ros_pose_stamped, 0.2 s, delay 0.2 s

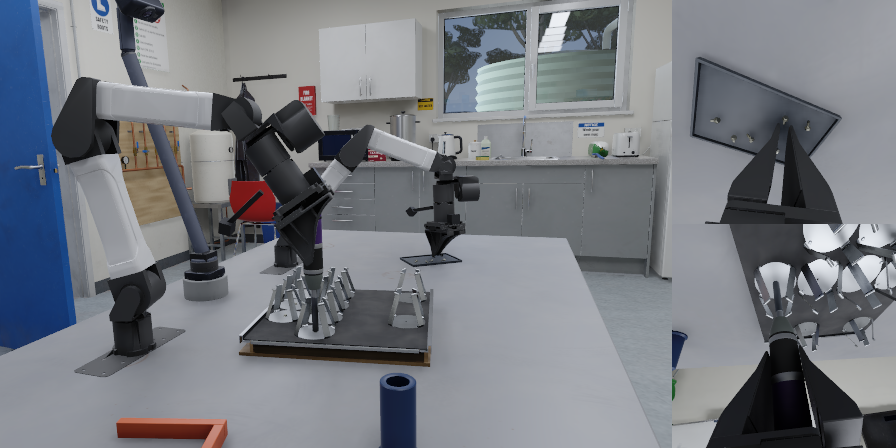R 350 -211 159, 52 16 -84, -30 95 0, 33. L 455 466 22, 5 -6 -100, 68 73 -1, 10. Camera 672 -941 344, -34 93 -16, 94 34 -3
right_pose: {position: {x: 0.3504, y: -0.2108, z: 0.1593}, orientation: {x: -0.148, y: 0.947, z: 0.042, w: 0.282}}
right_gripper: {position: 0.0329}
left_pose: {position: {x: 0.4548, y: 0.4663, z: 0.0216}, orientation: {x: 0.366, y: 0.930, z: -0.018, w: 0.032}}
left_gripper: {position: 0.0105}

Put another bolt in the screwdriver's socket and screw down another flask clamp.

right_pose: {position: {x: 0.3544, y: -0.2092, z: 0.1830}, orientation: {x: -0.145, y: 0.945, z: 0.044, w: 0.291}}
right_gripper: {position: 0.0229}
left_pose: {position: {x: 0.4558, y: 0.4666, z: 0.0216}, orientation: {x: 0.366, y: 0.930, z: -0.017, w: 0.033}}
